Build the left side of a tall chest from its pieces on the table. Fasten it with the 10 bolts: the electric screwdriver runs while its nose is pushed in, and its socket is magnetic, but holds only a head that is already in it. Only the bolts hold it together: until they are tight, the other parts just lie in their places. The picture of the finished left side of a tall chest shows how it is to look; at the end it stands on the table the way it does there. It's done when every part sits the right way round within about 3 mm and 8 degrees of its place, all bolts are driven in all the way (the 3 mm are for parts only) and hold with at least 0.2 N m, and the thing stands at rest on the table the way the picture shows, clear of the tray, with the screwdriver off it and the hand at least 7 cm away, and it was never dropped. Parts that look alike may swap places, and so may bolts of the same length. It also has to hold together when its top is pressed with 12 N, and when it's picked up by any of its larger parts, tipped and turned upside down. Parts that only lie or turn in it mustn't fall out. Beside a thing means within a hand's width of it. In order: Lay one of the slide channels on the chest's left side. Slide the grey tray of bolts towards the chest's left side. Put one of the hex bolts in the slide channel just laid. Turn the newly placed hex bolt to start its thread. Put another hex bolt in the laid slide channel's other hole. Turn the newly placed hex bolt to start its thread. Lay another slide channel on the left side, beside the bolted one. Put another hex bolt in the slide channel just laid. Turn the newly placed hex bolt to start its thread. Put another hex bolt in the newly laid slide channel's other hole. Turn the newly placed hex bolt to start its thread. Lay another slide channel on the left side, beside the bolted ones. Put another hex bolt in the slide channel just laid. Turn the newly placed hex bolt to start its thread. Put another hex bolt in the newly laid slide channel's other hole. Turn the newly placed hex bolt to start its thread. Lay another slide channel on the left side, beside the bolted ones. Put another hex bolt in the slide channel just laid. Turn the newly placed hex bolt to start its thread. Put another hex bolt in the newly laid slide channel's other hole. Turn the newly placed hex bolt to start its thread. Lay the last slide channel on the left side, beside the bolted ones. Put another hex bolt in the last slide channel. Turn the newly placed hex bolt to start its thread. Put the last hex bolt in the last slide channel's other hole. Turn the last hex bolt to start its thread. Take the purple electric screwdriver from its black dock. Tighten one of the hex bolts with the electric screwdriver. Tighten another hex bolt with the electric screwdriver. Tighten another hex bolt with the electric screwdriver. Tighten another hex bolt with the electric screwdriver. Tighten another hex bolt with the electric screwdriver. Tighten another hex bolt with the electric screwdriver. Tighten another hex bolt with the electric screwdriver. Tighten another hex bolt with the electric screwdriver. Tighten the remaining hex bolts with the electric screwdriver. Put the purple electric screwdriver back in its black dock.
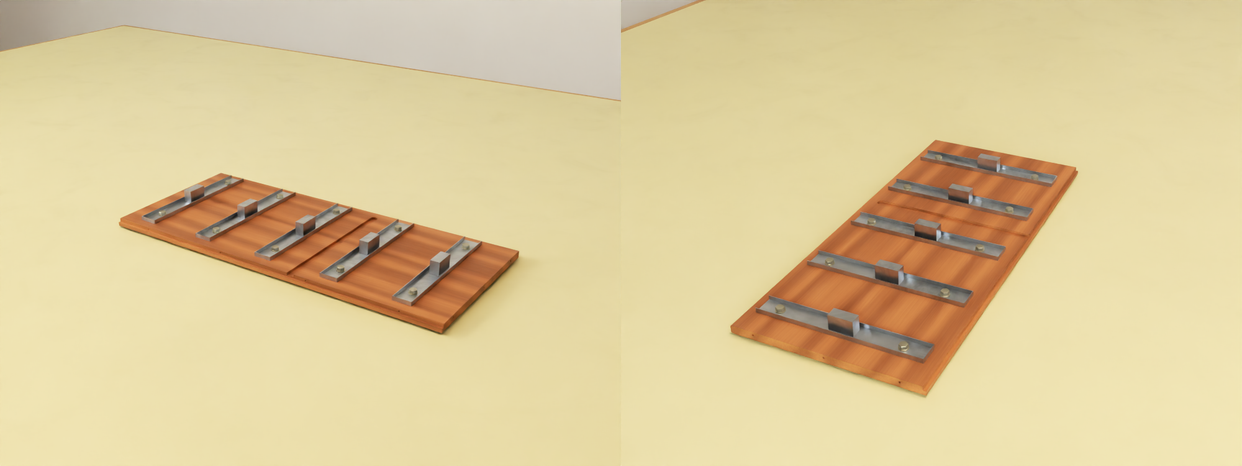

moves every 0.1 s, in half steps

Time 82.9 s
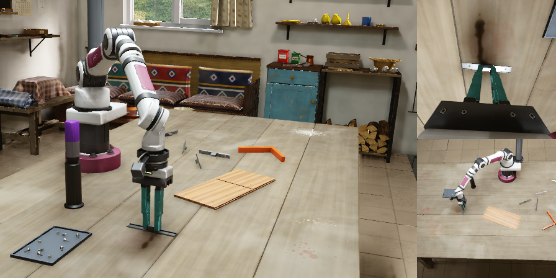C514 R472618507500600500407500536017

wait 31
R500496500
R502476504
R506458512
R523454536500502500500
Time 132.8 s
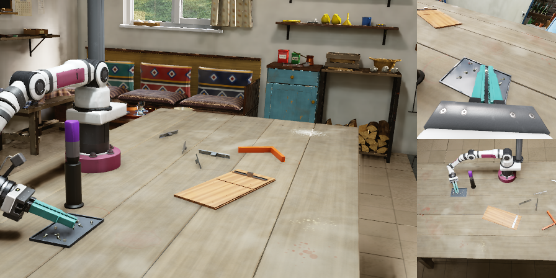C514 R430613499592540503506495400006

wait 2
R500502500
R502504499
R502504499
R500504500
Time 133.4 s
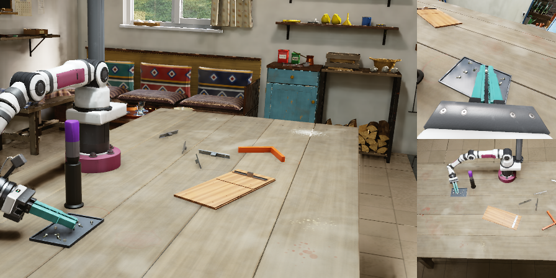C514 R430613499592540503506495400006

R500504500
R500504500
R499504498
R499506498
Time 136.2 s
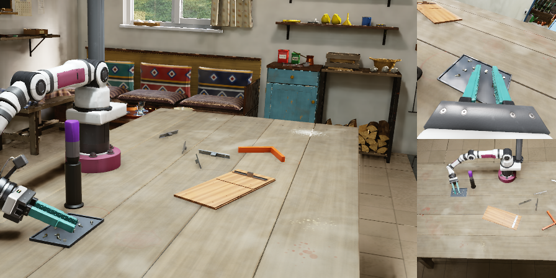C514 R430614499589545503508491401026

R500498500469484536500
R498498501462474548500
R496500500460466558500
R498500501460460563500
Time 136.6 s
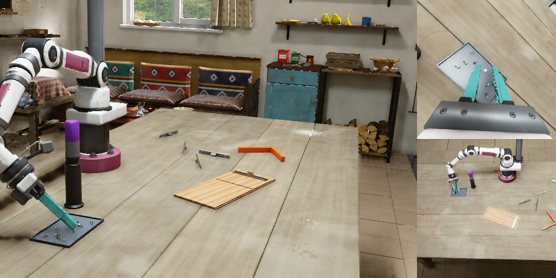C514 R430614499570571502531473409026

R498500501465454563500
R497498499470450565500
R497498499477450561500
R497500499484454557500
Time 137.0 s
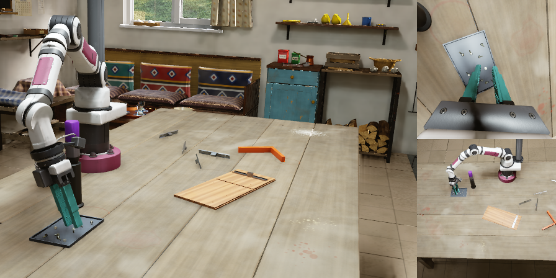C514 R429614499525597500576481438026

R497500499490460547500
R499500498495468538500
R500500500497480526500
hold
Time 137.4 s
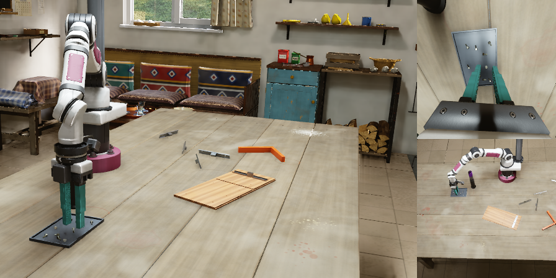C514 R429614498500600499589499455026

hold
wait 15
R500500500500500500488
R500502500
R499506498
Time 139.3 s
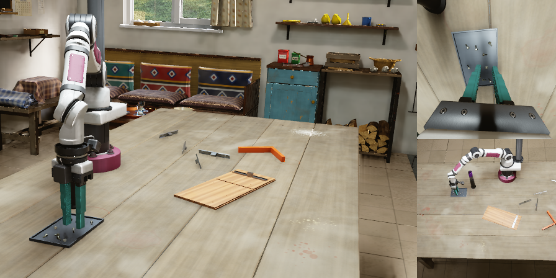C514 R429614498500600499589499455026

R499508498
R500506500
R500504500
hold
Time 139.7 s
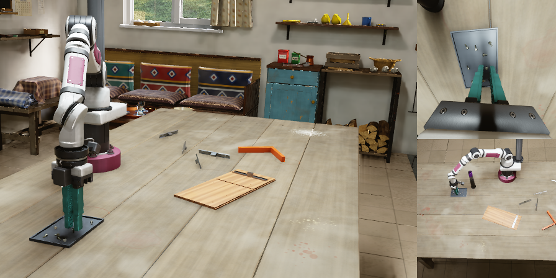C514 R429616498500600499589499455014

hold
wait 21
R500500500500500500486
hold
hold
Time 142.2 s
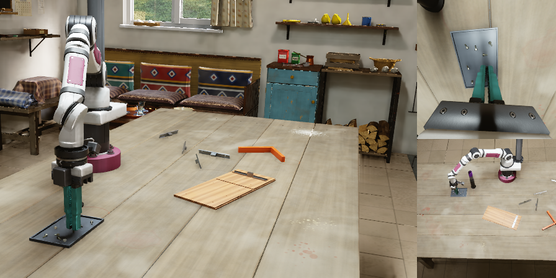C514 R429615498500600499589499455005

hold
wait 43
R502494504500498500500
R508476512500490500500
R522464525501480502500
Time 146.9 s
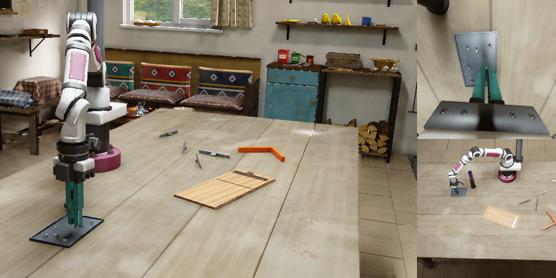C514 R430612500500600498592499460005

R540468549503462501500
R557476568502446499500
R563482576502432499500
R567486578503424501500
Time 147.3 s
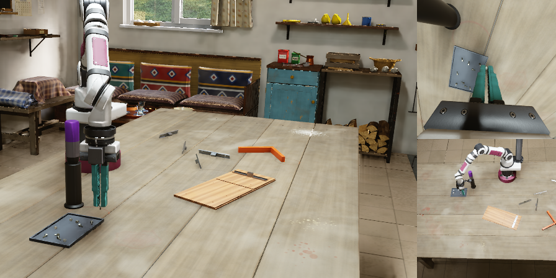C514 R443607514500600498600500502005

R567490578503416501500
R565492579502410499500
R564494577504408498500
R562496574504408500500
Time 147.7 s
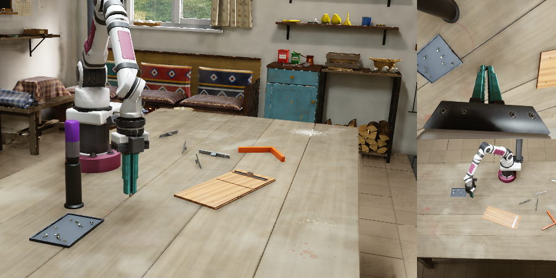C514 R457605531500600499577501564005

R562498569503408501500
R561498563502408499500
R561498563504408498500
R559500564504408498500
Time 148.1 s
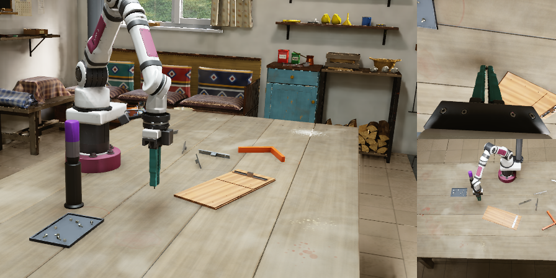C514 R471605545500600500518500598005

R555500564502408499500
R554498562501408497500
R553500565502408499500
R551502566502408499500
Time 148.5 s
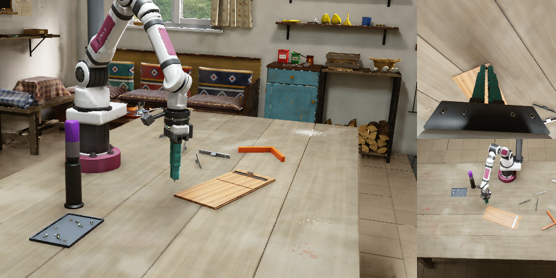C514 R482605559500600499450500587005

R550502567502408499500
R552502568502408499500
R553504569504408498500
R553504569504408498500
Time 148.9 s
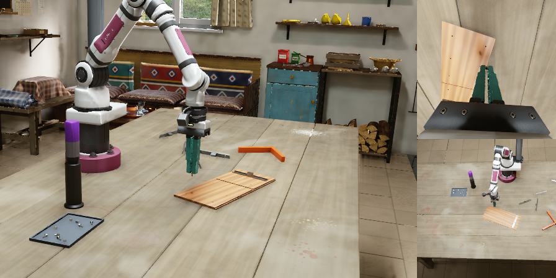C514 R493605574499600500406499535005

R555504573502408499500
R557504577502408499500
R557504581504408498500
R559506582504410498500
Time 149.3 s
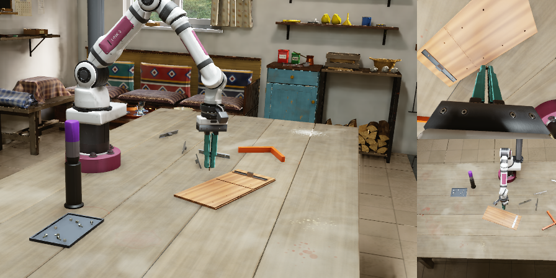C514 R505606591499600500406499467005

R562506583502414499500
R563506580502420499500
R560508575504432498500
R553514565504446498500
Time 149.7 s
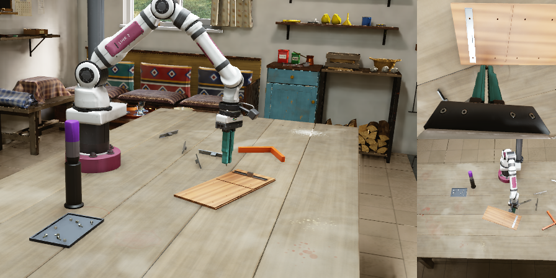C514 R518608608499600499437498422005

R540524547503460496500
R523528529503474496500
R511518512502488499500
hold
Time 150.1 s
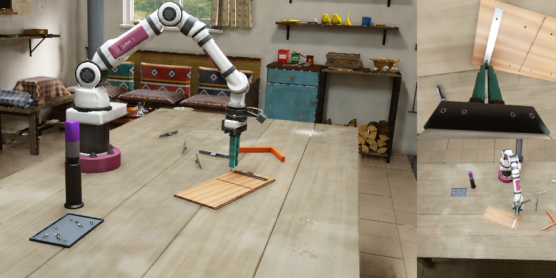C514 R522612613499600500451500413005

R503500501
hold
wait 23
R504500496
R510500493
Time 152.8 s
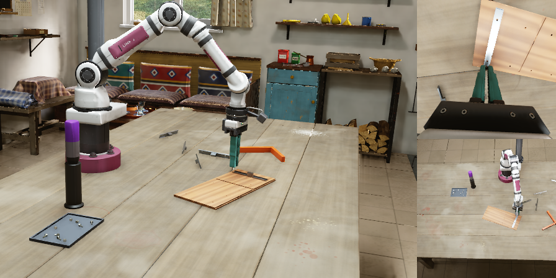C514 R523612613499600500451500413005

R510504493
R510506493
R506506495499498498500
R504504498
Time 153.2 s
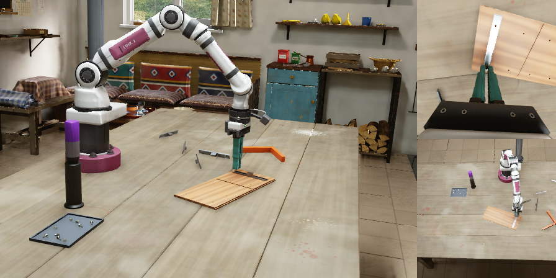C514 R525613612499600500451500413005

R502502499
hold
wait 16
R500502500
R500506500
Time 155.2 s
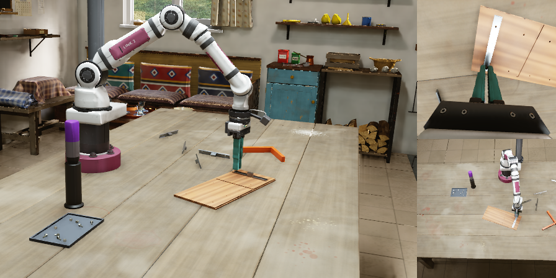C514 R525613611500600500451500413005

R501506502
R501506502
R500506500
R500504500
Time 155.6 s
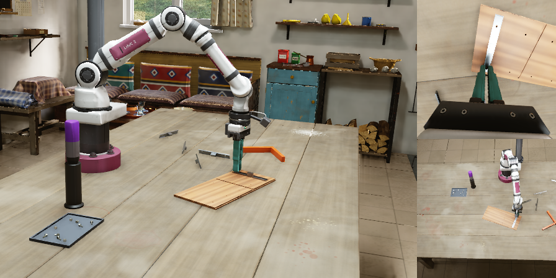C514 R525615612500600500451500413005

R500504500
hold
R500500500
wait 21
R500502500
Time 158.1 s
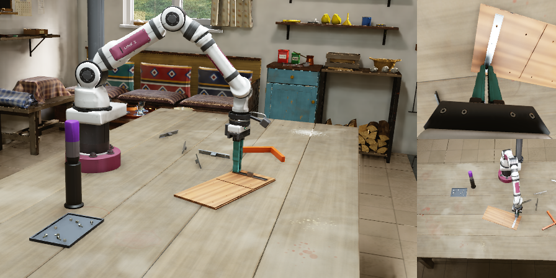C514 R525615612500600500451500413005

hold
R501504502
hold
hold
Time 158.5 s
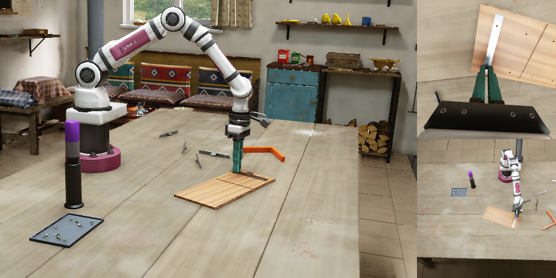C514 R525615612500600500451499413005

R499504503
R498504501
hold
R499504498
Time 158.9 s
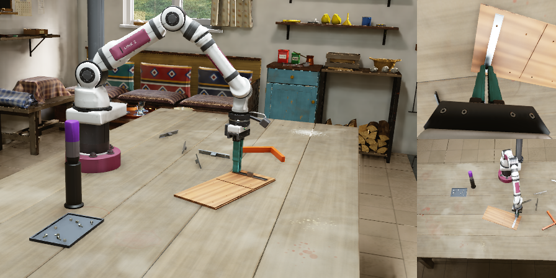C514 R525615612500600500451500413005

hold
R500506500
R502504499
hold
